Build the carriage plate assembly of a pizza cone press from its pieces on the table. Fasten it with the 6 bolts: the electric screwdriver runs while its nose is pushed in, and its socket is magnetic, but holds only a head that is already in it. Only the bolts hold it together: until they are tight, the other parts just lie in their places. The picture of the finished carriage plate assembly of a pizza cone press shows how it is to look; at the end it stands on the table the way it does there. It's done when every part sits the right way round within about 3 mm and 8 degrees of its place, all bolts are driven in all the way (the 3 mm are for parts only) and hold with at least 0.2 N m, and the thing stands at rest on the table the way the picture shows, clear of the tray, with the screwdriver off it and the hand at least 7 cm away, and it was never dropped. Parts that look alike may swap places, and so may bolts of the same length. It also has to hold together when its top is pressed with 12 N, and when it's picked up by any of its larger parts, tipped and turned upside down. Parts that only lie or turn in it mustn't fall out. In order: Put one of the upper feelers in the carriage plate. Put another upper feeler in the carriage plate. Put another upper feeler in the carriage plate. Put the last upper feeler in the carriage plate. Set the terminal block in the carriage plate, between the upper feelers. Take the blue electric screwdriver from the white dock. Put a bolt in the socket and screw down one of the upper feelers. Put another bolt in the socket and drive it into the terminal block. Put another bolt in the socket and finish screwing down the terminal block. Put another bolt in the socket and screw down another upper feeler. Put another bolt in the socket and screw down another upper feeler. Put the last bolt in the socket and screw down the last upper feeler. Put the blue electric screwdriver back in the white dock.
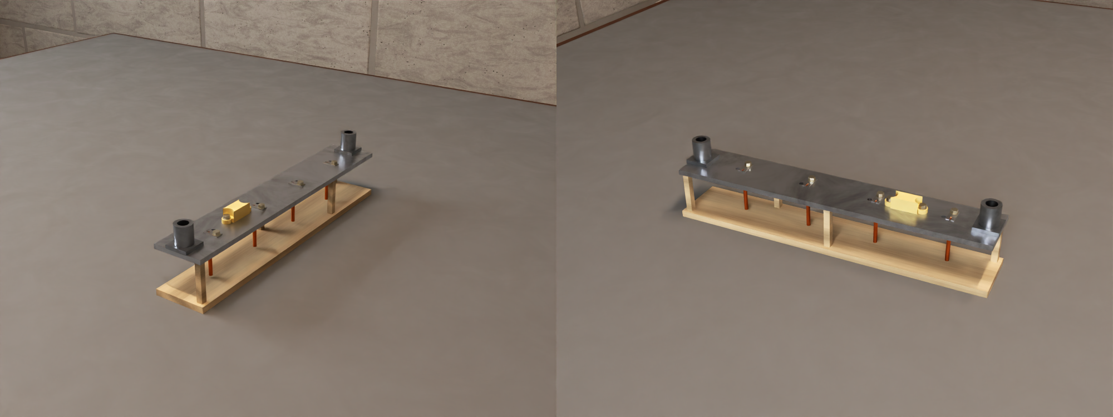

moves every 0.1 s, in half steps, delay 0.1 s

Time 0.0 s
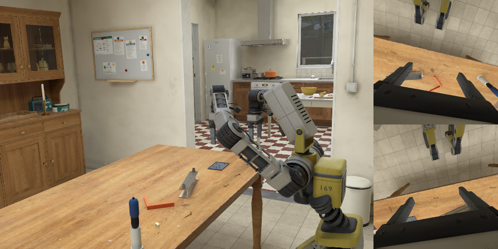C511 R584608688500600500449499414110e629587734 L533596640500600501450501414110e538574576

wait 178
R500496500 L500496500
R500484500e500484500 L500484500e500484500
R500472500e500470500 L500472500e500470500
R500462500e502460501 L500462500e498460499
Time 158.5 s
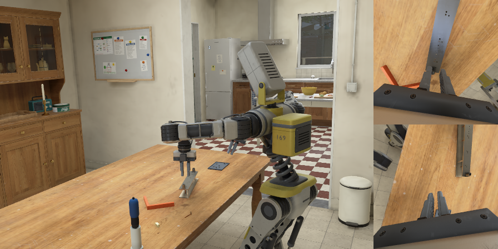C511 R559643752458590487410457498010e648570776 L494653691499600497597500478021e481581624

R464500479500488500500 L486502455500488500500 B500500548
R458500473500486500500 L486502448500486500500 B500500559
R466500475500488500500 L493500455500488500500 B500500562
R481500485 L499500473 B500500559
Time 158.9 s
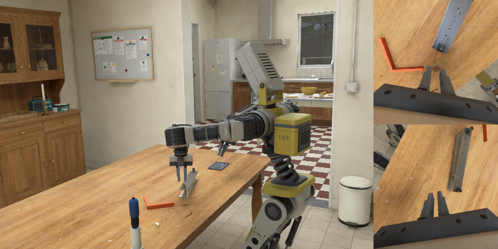C511 R541643741461590478412457480010e624570780 L489654668500600497600500498021e488581600

R497498498 L502500494 B500500549
R511500512499504502500 L501500517500504500500 B500500535
R524500525499510502500 L498500539500510500500 B500500517
R533500533500512500500 L500498552498512499500
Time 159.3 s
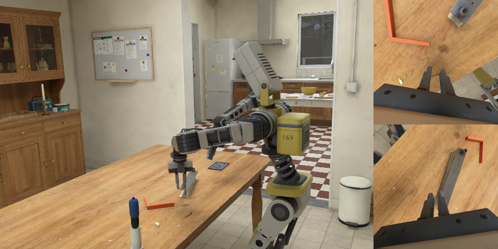C511 R527643729466590472417457465010e603570781 L489654648500600497599500515021e499581581

R533500533500512500500e547496509 L499498549498512499500
R524500522500508500500 L499500535500508500500
R511500509500504500500 L499500516502504501500
R503500502
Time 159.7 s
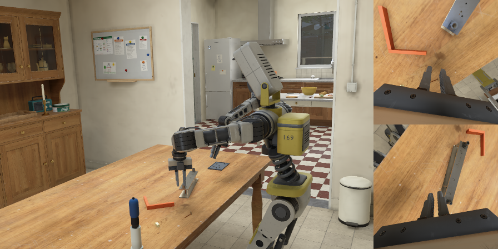C511 R533643735463589474414457472010e612570783 L489653657501600496600500507021e495582590

hold
L500500500
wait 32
L501500498500502500503
L503504488500510500500
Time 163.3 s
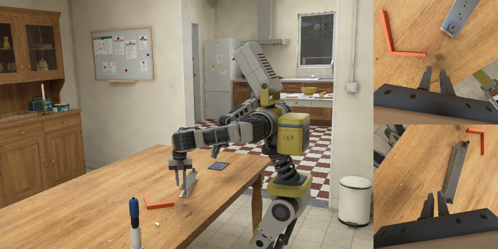C511 R534643735463589475414457472010e612570783 L489653658500600497600500507021e495582590

L506510473500520500495
L512518453503538499500
L516524434503554499500
L522532419503568499500
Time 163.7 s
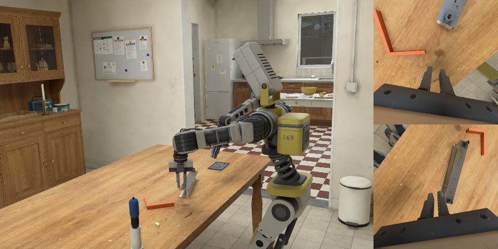C511 R534643735463589475414457472010e612570783 L490655652500600498600500490019e497582584

L523538413503572499500
L518542421503564499500
L513544439502552501500
L508544462500534500500
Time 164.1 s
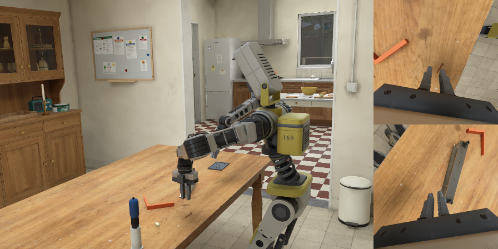C511 R534643735463589475414457472010e612570783 L494663635499600500583501444019e507584568

L504542479500516500500
L501532491500506500500
L499518497
L500508500
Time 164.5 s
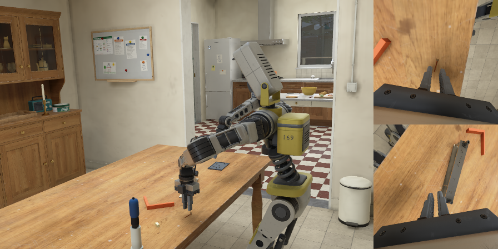C511 R534643735463589475414457472010e612570783 L495672629499600501572501431019e510586566

hold
hold
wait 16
L500502500
L500510500
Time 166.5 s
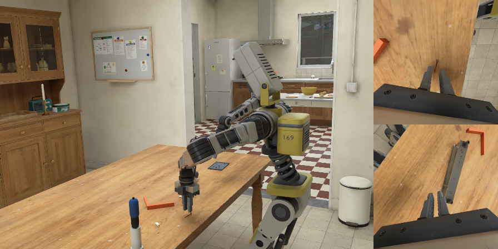C511 R534643735463589475414457472010e612570783 L495673629499600501572501431019e509586566

L500520500500498500500
L500530500
L500530500
L501520498e492500509
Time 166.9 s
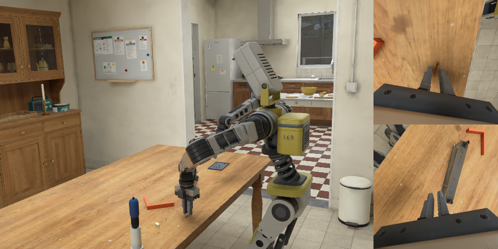C511 R534643735463589475414457472010e612570783 L495677629499600501573501432019e508587567

L500510500
L499502502500500500500
hold
hold
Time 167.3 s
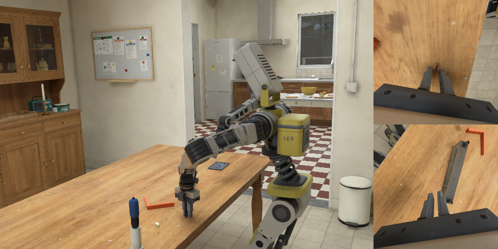C511 R534643735463589475414457472010e613571783 L495680629499600500573501432019e507587568

L502502501500500500481
hold
hold
L500502500
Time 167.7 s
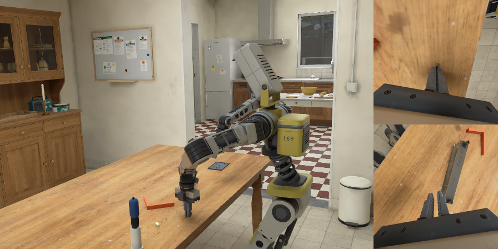C511 R534643735463589475414457472010e613571783 L495680629499600500573501432002e507587569

hold
hold
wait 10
R500500500500500500513
R499498497497504498500 L500498500
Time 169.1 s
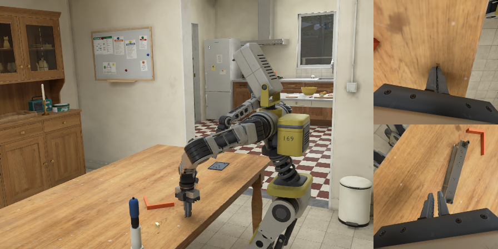C511 R534643735463589475414457472010e612571783 L495680629499600500573501432002e507587569

R499498494492510495500 L500492500
R495496490484522487500 L501480503502498501500
R491492485476536482500 L503470509503498499500
R489488476469548475500 L510464525508494498500
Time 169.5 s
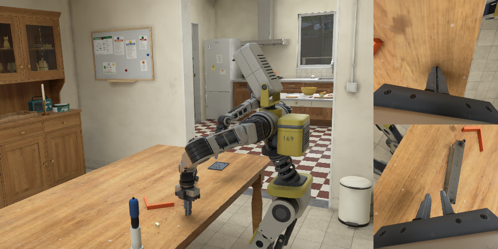C511 R533643733466589471409461487023e611571783 L495677629499600501574501432002e508587568

R490486472463554469500 L517458544514488497500
R488486471463558464500 L526458567519482496500
R488486471463558462500e471492493 L533462586525478495500
R486486470464558460500 L536466595528476494500
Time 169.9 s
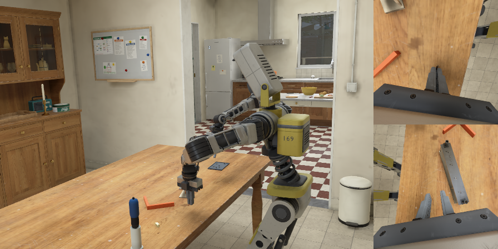C511 R530640728473588460407486533023e607571782 L500668641501599513580507441002e508585568

R486484470466558457500 L537466598532476492500
R488484471467556455500 L538466599531476489500
R487484472470556454500 L536462599531474489500
R486484474471554453500 L536460599530476486500e477508540
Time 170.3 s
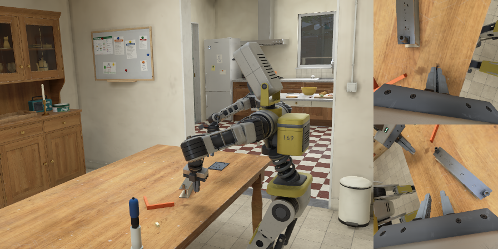C511 R527636721481583448432527568023e600570781 L508661662503594535590512459002e503587574

R487484472473554449500 L535460597530476486500
R488486471474550448500 L535462597530476484500
R489486469475546450500e471492486 L536466595530478484500
R490496467479540458500 L532468587527482484500e483524548
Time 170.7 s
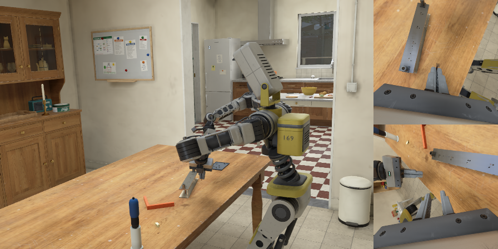C511 R525633716488578439472557578023e594570778 L515653681505585552597510476002e499590583

R493506467487530468500 L528470575523484486500
R496518466492516478500 L521476556518488488500
R497526467497506491500 L515486536513492492500
R497524475 L505494518
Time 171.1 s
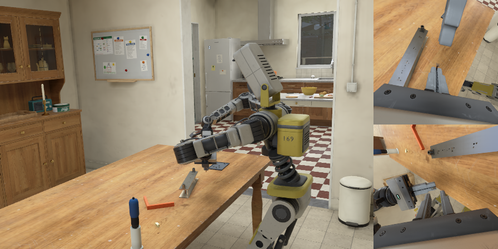C511 R523635708493573432506568573023e588570775 L522647698506574567599501489002e496595593

R498516484500500500500 L501498506
R498508492
R499504497 L500500500
hold
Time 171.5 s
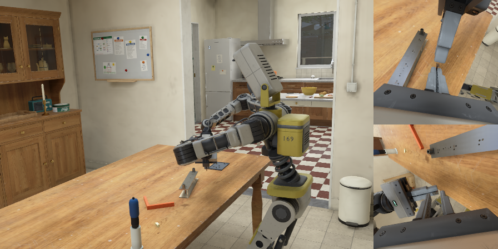C511 R523638705493573432507568573023e585571774 L522646699506572569600501490002e496596594

hold
L500500500
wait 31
R499502497
R500506493
R500510488
R501512487
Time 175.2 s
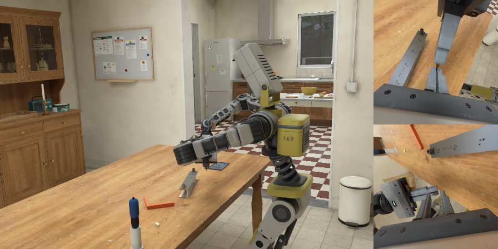C511 R523639704493573432507568573023e585572774 L522646700506573569600501490002e496596594

R500510488
R499506494
R499504497
hold
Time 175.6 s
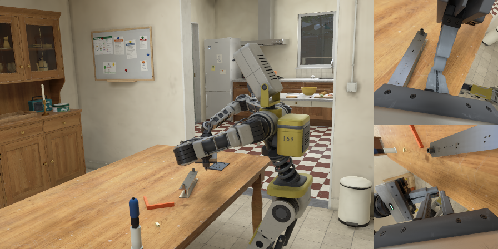C511 R523641702493573432507568573023e583572773 L522646699506573569600501490002e496596594

R500500500
R500500500500502500477
hold
hold
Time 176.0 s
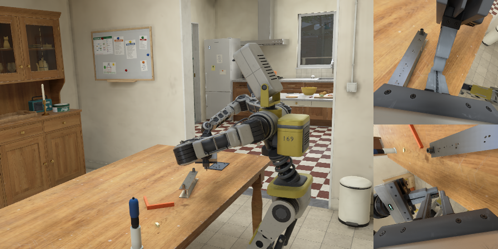C511 R522641702493573432507568573023e583573773 L522646700506573569600501490002e496596594

hold
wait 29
L500500500500500500514
L500500500500500500508
hold
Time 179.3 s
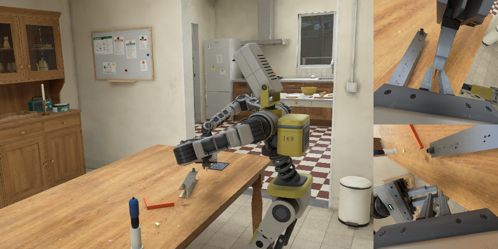C511 R523641702493573432507568573014e583572773 L522646700506573569600501490015e496596594

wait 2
L500498500
R499500502502498501500 L499494494
R495502504505494503500 L497488486
R489504510510486507500 L493482474499500502540
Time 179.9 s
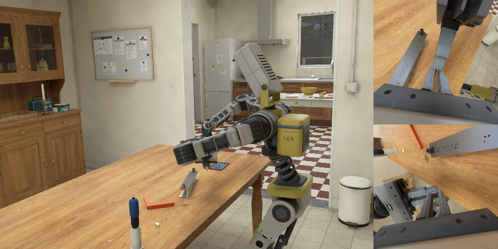C511 R523641702493573432507568573014e583572773 L522646699506573568600501490010e496596594

R483508515516474513500 L486480460497504505500
R475510524523460520500 L472486444492508509500e515460448
R466514530528446523500 L459500428487514513500
R458516535531438522500 L448514419483520515500
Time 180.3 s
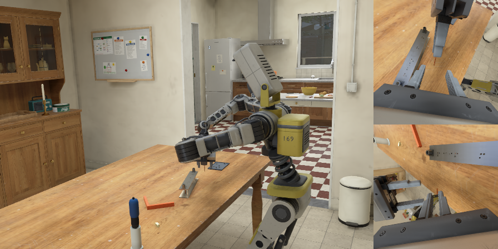C511 R519643705498580440486559580014e579571770 L519642691505575566599504487050e498590585

R457516537532434521500 L442522413479522517500
R456514538530430517500 L441526411478524519500
R458514539527428513500 L441528411479526517500
R459514538525428509500 L438528412479526517500
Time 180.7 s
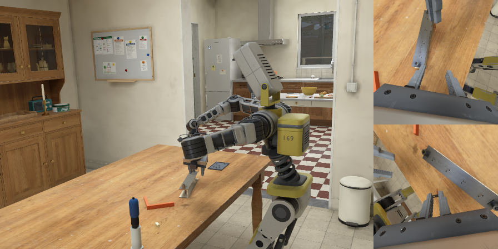C511 R510646713510592462440536572014e568572760 L507646672504584554595514471050e504585572

R460516536522428502500 L438524412477528516500
R462518533517436499500 L439524410477528516500
R469524525514450497500 L437526409479528515500
R481528519509464497500 L437526409478528512500
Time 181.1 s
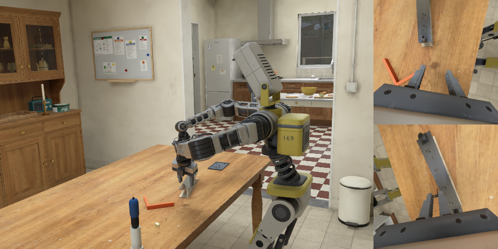C511 R502649720520597483412525541014e557577746 L495651655503591541586518453050e511583564

R492530509506480499500 L438524412476528511500
R498528503 L438524412476530511500
R497518501 L438524412477530509500
R498510499500500500500 L437524409478528508500
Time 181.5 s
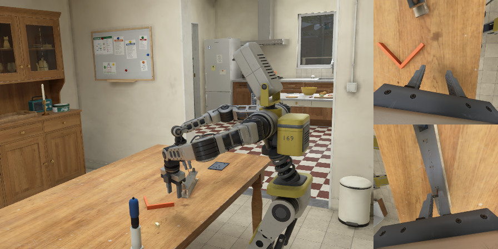C511 R499655724524597494406525522014e553582739 L479657633502597523570515431050e513583561

L440526409477528506500
R500502500 L446530418478528505500e493498507
L454536435482522505500
L467540455488516504500
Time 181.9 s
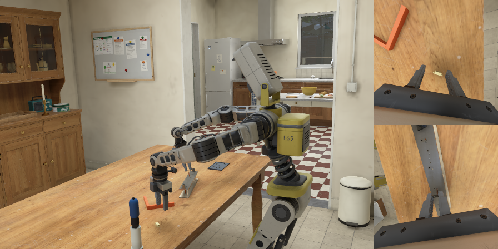C511 R498656724524597494406525522014e553583738 L466663614501600507554505416050e513583562

L481542474492510502500
L490536489
L498524496
L500514500
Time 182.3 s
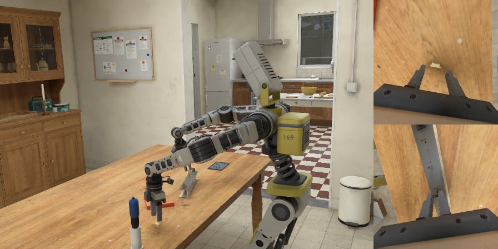C511 R498657724524597494406525522014e553583738 L461671607500600501546501411050e511585564

hold
hold
hold
hold
hold
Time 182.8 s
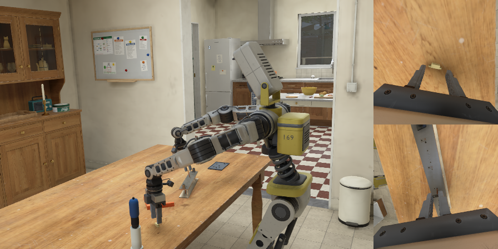C511 R498656724524597494406525522014e553583738 L461673607500600501546501411050e510586565

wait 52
R503502499
R506504499
R504506500500498500500
R503506502
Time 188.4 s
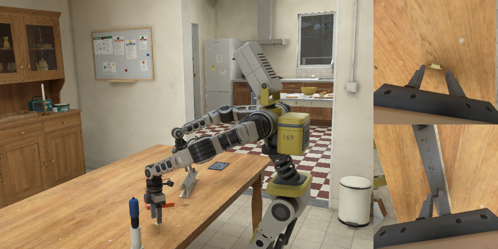C511 R499657723524597494406525522014e553582739 L461673607500600501547501411050e510586565

R502506501
hold
R500504500
R498504499
R497504501
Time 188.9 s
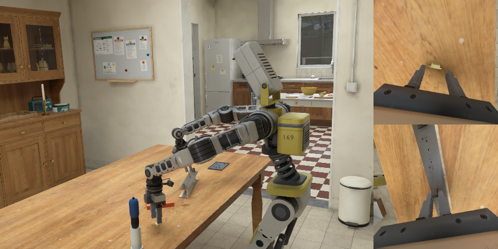C511 R499658723524597494405525521014e553583739 L461673607500600501547501411050e510586565

hold
R497504501
hold
R496504500
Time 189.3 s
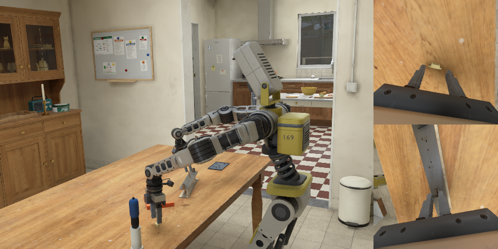C511 R499658724525597494406525521015e553583738 L461673607500600501547501411050e510586565

R497504501
hold
R498504499
R501504498503500507500
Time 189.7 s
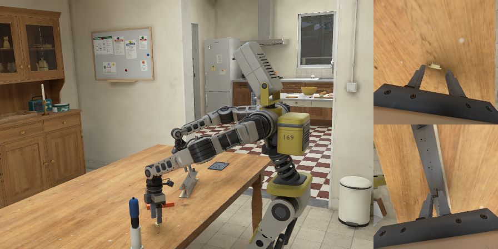C511 R499658724525597494405525521015e553583738 L461673607500600501547501411050e510586565

R506502499504500517500
R510500499504500524500
R510500499505500525500
R511500498505500522500
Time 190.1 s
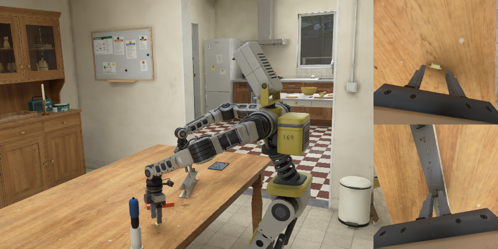C511 R499658723516599496404516521015e556579745 L461673607500600501547501411050e510586565

R508500498502500518500
R506500499502500511500
hold
hold
